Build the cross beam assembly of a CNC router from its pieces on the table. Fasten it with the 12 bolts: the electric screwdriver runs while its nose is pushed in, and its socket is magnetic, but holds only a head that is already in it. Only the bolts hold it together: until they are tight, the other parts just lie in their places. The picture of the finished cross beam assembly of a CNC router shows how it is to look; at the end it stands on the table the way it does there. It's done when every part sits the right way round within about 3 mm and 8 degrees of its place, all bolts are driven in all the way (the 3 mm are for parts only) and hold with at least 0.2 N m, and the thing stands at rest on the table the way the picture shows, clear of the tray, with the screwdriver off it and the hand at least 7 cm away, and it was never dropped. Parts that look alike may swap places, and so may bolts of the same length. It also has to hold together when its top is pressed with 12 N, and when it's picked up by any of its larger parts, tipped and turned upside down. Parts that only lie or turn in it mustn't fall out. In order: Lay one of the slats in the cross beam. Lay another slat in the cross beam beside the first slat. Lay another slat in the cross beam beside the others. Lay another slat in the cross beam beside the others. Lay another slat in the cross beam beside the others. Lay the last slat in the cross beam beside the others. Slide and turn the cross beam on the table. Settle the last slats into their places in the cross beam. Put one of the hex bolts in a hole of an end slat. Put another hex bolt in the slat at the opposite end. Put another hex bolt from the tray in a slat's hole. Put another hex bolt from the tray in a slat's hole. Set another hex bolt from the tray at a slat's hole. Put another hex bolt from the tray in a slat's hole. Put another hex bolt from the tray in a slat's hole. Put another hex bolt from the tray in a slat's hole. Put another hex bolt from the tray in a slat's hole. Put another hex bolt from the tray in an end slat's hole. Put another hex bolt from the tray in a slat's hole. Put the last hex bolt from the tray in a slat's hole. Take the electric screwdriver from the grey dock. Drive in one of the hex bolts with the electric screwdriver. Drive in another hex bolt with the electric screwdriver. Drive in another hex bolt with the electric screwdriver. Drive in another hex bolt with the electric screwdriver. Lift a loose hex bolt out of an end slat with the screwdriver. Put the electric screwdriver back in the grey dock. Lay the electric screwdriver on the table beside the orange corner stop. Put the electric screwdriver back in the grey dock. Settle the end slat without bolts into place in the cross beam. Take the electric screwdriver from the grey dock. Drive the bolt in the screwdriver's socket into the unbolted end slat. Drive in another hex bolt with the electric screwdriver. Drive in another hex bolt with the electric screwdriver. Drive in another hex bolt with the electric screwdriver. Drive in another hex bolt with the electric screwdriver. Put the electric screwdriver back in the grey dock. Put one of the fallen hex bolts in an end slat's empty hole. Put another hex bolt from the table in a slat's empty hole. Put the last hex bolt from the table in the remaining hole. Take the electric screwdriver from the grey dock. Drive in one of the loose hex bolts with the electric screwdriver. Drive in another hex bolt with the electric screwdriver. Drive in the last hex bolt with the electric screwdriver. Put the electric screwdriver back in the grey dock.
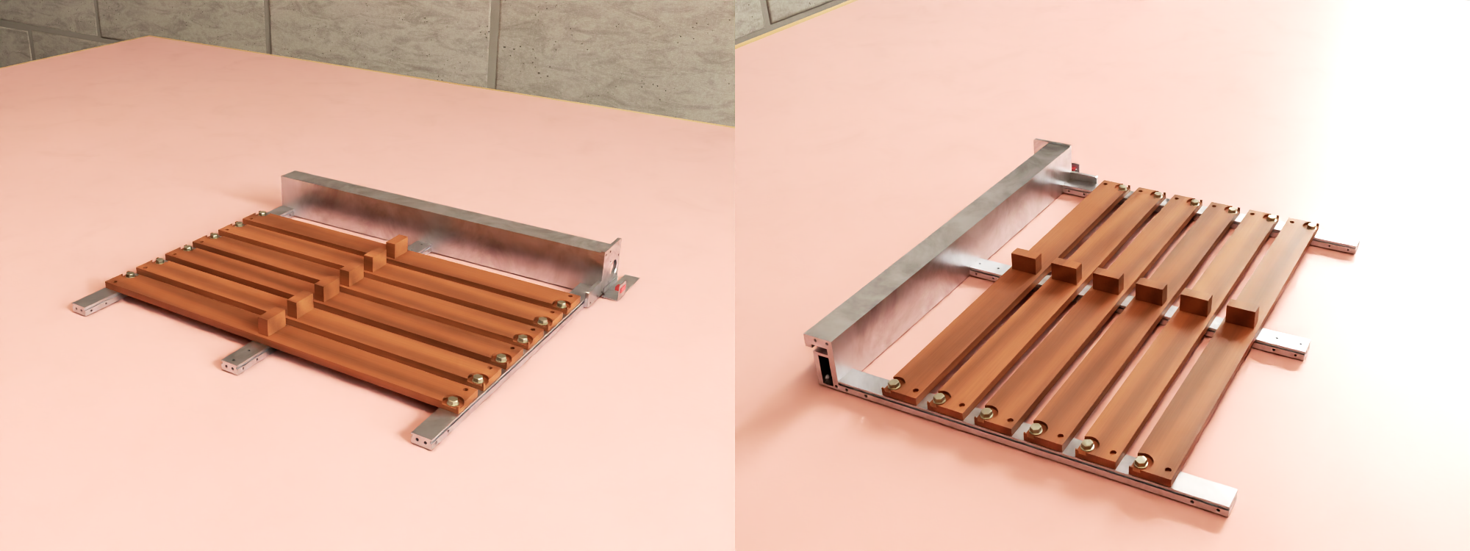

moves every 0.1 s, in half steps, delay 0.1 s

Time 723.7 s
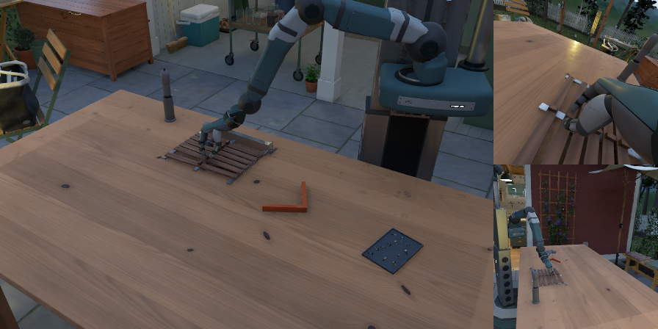C534 R465706584478592468418500557008t516530623i516561624m507544571e547584582

R538490500t499496501
R540496499500500500500
R530496497m499501502
R517498498500500500500
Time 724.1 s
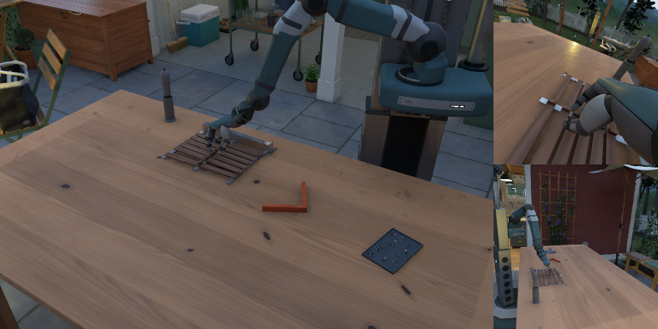C534 R473704584477592468418499557013t515527624i515567625m507543573e549577582

hold
R502500499
hold
hold
hold
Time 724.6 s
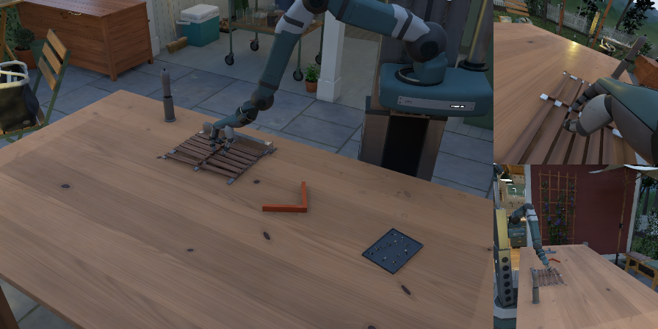C534 R475704584477592468418499557014t515527624i515567625m506544574e549577582

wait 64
R491500496t500502500i500499500
R475498486502496499500t500506499i500495499m500500498
R456498478504492498500t501508498i501493498m500500497
R444496471504490498500t501507498i501493498m500500497
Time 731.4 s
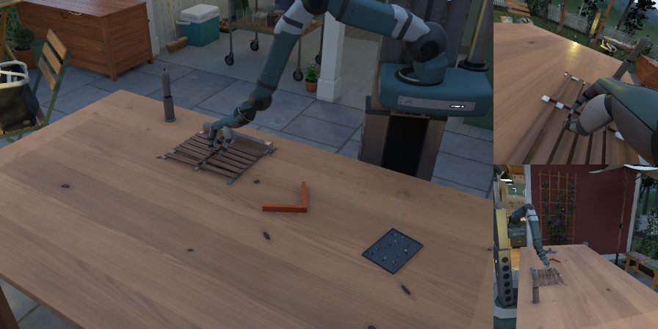C534 R472703583478592468417500556011t515529624i515566625m506544574e549578581

R444502469501490497500t500504499m500500497
R454514473502494499500i500498500m500500497
R470524482500496500500m500500497
R485526490t499493502i499506502m500499504
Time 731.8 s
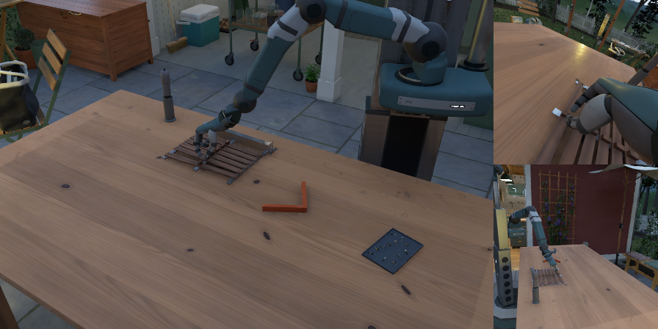C534 R461705577482593468414500550001t516535622i516559623m506543570e546584578

R496520497m500500506
R500510500
hold
Rt500505500i500496500
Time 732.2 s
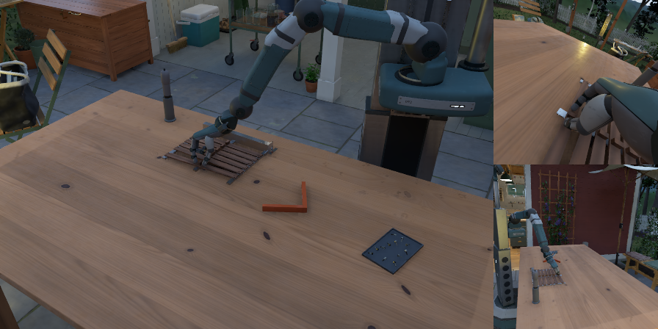C534 R459709576482593468413500550010t515529624i516565625m506543574e545588577

hold
Rt500505500i500495500
Rt500504500i500495500
Rt500504500i501495500
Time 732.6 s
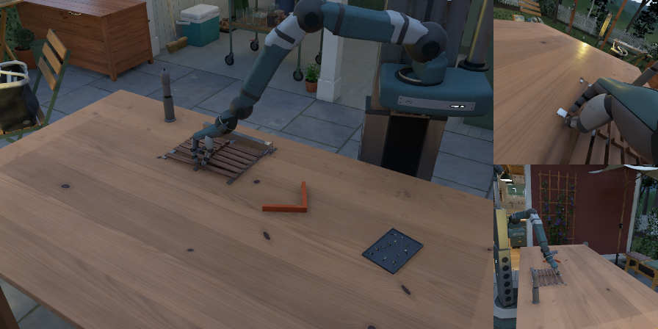C534 R459709575482593468413500550004t515533624i516561625m506543575e545588577

Rt500504500i501495500
Rt500505500i501495500
Rt500505500i499500500
Rt499503499i500496499m500500499
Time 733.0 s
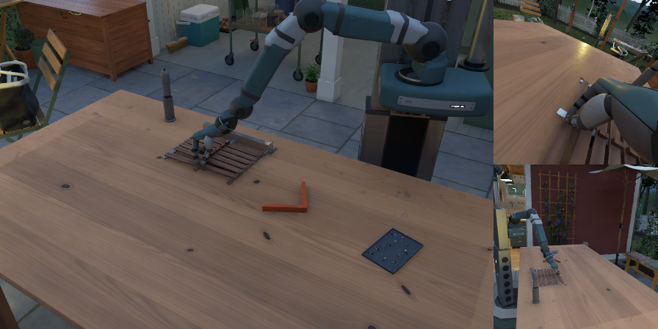C534 R459709576482593468413500550000t516537625i516557626m506543575e545588577

Rt500506497i501492497m500500497
Rt500507497i502490497
Rt500508497i502490497m500500497
Rm500500497
Rm500500497
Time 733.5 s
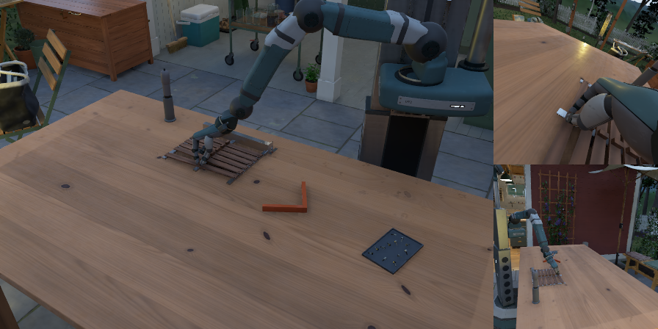C534 R459709576482593468413500550000t516539624i517554625m506544571e545588577

Rm500500497
Rm500500497
Rm500500497
Rm500500497
Rm500500497
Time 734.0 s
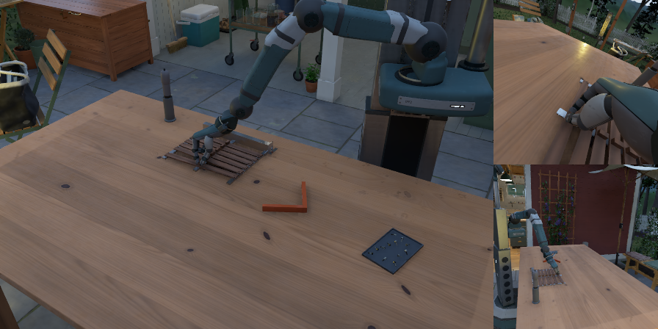C534 R459709576482593468413500550000t516538624i517554626m506544566e545588577

hold
Rm500501498
hold
hold
Rt501507498
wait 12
R500500500501500502500
R498498501500500504500
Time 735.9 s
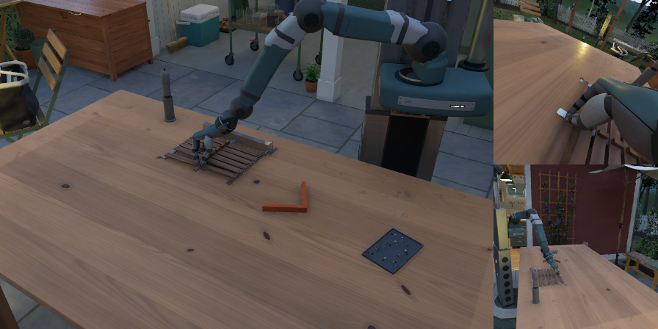C534 R459709576482593468413500550000t516538624i517554625m506545563e545588577

R499496503500502504500i501493497
R502498504497502504500t500507498
R503498505497504504500
R504500507496506502500
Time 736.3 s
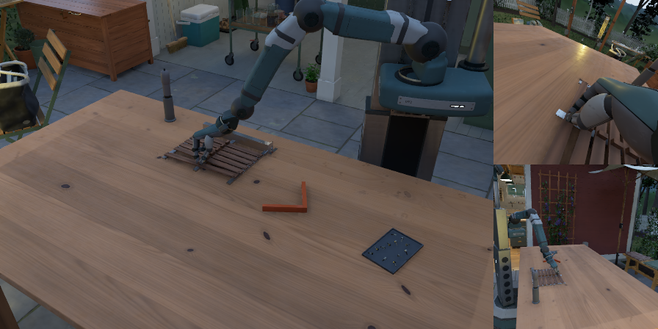C534 R459708576479592468414498551000t516540624i517553625m506545563e545588578

R507500508495506503500
R507500508497506504500
R506500506496504502500t501505498
R503502505498504501500
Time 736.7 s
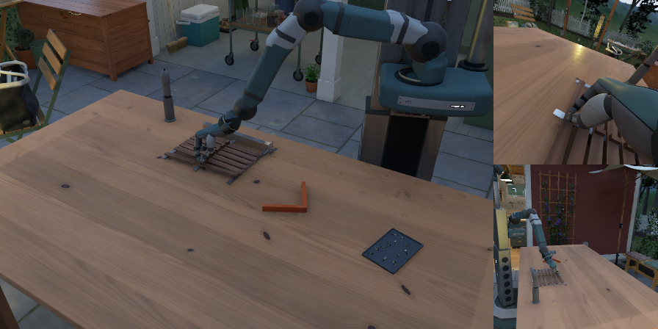C534 R460708578475591466416497554000t516541624i517553625m506545563e545588578

R502502504
R501504502499502498500
R501506502500500496500
R501506502500500496500
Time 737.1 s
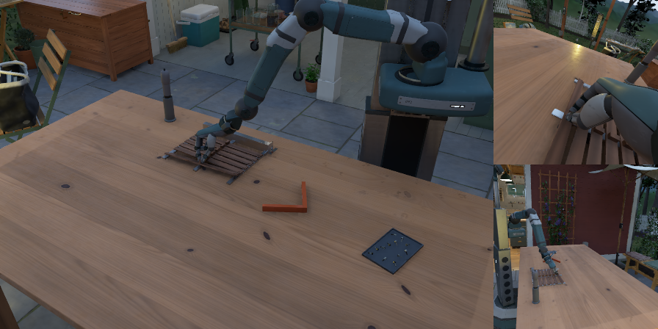C534 R460709578475590466417498556000t517541623i517553625m506545563e545588579

hold
hold
Rt499505499
hold
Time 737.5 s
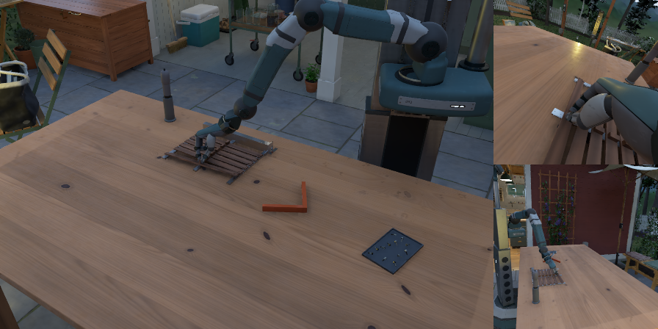C534 R460709578476591465417499556000t517541623i517553625m506545563e545588579

hold
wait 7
Rt498505498
hold
hold
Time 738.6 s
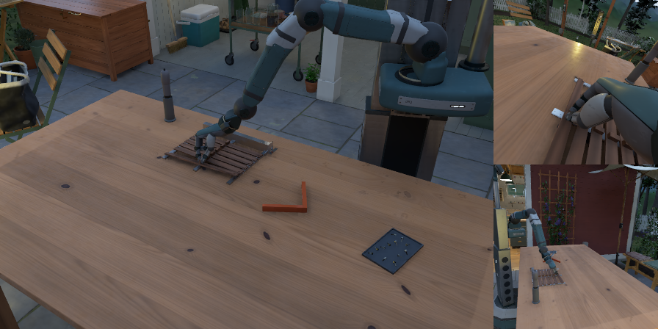C534 R460709578476591465417499556000t517541624i517553625m506545563e545588579

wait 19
Rt497505498
hold
hold
R501506502
hold
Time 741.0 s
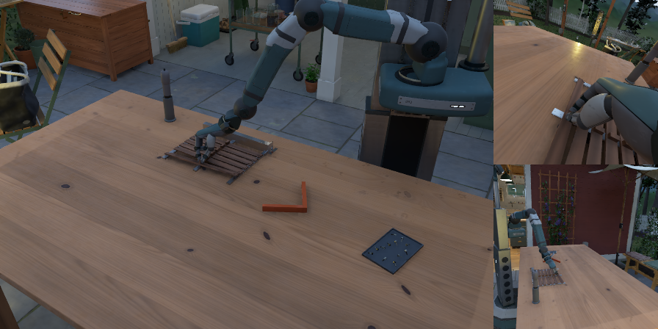C534 R460709578476591465417499556000t517541623i517553625m506545563e545588579

hold
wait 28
R500504500
Ri500495499
R499504498t499502499i500498499
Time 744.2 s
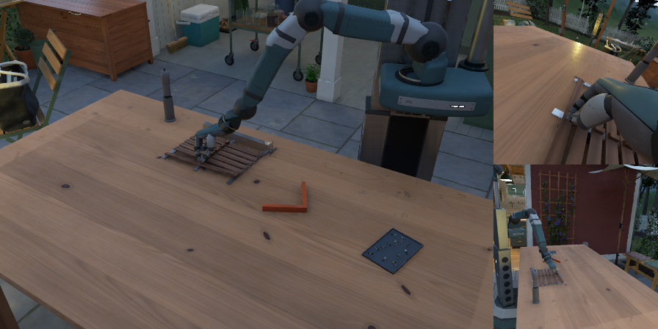C534 R460709578476591465417500556000t517541623i517553625m506545563e545588579

Rt500499500i500501500
R499502498t501497500i500503500
Rt501495500i500505500
R498496501t499488501i499512500m500500502
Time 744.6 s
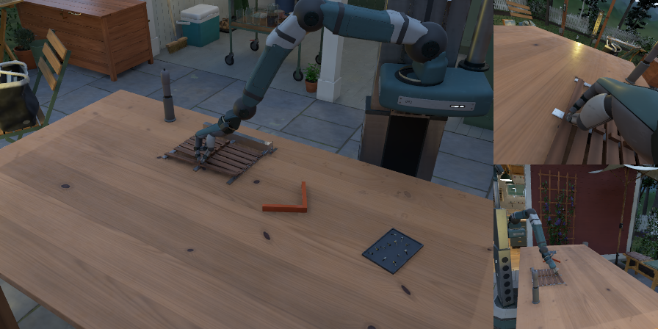C534 R460709578476591465417500556000t517539623i517554625m506545563e545588579

R501488502t499487501m500500504
R509480504t499491501i499508501m500499504
R518476508t499497500m500499507
R526482511500502500500m500500504
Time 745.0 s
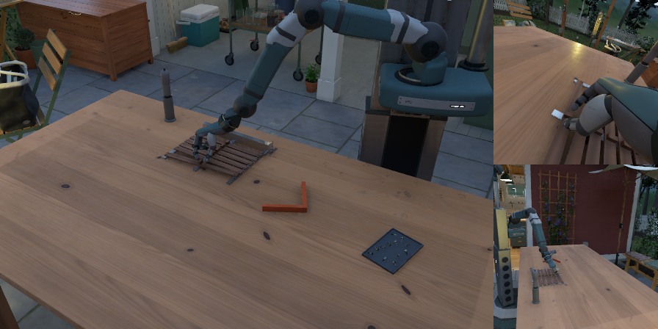C534 R461706578476591465417500556013t516527624i516566625m506544566e546586579

R533492510m500501504
R529498507499502498500m500500502
R521498505m500500502
R513498502m500500502
